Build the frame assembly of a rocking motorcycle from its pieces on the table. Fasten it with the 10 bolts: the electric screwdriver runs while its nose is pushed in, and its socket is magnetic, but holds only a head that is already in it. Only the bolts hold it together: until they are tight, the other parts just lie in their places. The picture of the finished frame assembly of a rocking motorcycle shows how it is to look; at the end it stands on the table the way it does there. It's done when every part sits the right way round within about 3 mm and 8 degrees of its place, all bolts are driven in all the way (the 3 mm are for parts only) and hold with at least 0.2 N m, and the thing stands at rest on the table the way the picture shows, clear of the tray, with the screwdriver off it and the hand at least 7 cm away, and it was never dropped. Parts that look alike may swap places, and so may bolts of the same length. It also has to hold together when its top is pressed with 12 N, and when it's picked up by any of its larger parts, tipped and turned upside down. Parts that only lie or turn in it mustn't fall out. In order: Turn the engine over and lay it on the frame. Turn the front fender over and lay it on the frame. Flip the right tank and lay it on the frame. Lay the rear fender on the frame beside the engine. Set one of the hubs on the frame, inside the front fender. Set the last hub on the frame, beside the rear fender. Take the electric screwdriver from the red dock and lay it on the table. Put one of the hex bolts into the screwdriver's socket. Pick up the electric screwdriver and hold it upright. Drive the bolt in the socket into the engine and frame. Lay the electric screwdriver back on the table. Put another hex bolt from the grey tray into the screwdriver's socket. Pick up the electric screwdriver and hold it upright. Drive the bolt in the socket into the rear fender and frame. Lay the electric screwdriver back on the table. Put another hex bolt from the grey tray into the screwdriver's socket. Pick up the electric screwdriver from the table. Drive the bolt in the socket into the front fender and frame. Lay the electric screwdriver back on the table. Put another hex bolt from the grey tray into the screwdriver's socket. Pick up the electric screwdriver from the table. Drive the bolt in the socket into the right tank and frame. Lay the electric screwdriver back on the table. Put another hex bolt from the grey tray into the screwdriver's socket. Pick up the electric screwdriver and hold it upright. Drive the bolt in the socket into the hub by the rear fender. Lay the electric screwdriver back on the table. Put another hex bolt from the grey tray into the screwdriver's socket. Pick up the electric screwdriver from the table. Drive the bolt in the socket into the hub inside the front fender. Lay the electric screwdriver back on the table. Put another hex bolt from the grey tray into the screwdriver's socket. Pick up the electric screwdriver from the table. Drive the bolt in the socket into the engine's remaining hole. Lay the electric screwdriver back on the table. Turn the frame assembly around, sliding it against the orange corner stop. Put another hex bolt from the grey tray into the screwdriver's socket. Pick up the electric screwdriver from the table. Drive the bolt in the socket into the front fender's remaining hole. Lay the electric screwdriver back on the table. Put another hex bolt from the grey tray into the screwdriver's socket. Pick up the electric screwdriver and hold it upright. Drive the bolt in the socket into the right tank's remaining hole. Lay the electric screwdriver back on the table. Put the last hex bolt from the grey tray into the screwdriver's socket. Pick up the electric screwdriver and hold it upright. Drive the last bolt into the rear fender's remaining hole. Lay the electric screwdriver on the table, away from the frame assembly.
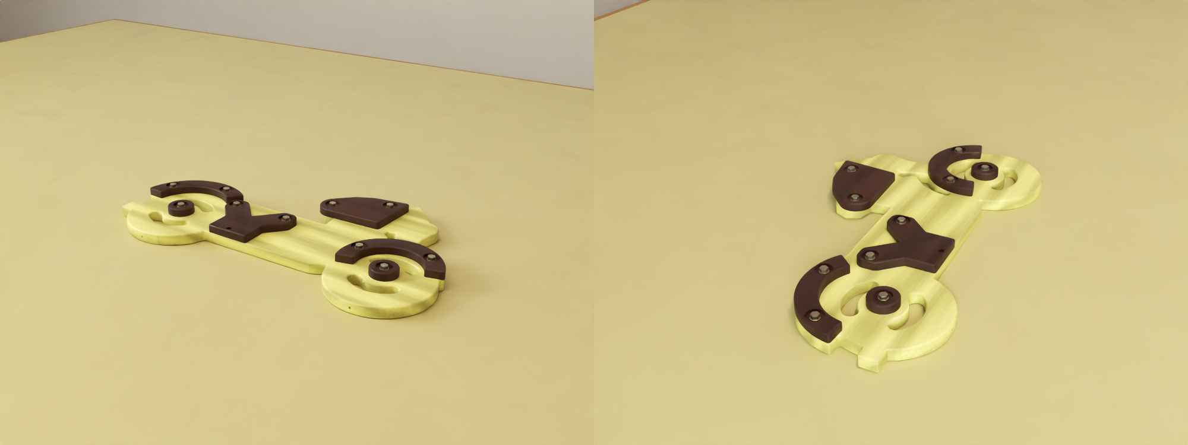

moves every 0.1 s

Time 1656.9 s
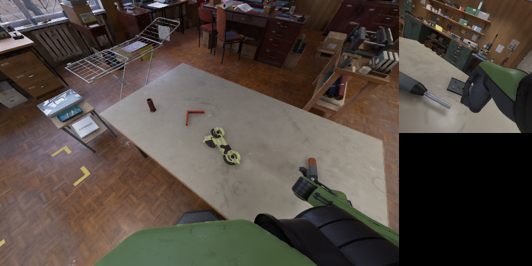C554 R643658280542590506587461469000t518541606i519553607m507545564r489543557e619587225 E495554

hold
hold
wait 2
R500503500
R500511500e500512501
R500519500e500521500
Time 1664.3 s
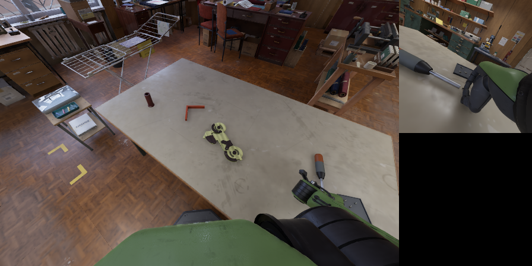C554 R642663279538592509588467467000t518541606i519553607m507545564r489543557e617589223 E495554

hold
hold
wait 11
R501500502
R502499504
R502500504
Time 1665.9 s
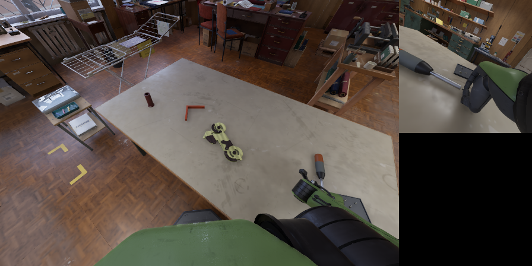C554 R643663280538592509588467467000t518541606i519553607m507545564r489543557e617589223 E495554

R501500503
R501500503
R501500503
R501500503
hold
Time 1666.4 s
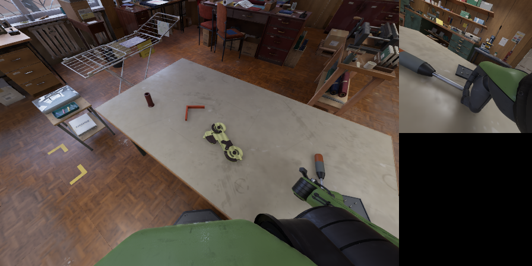C554 R644663281538592509588467467000t518541606i519554607m507545564r489543557e617590224 E495554

R501500502
hold
hold
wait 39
Rt500502499i500498499
Rt500501500i500499500
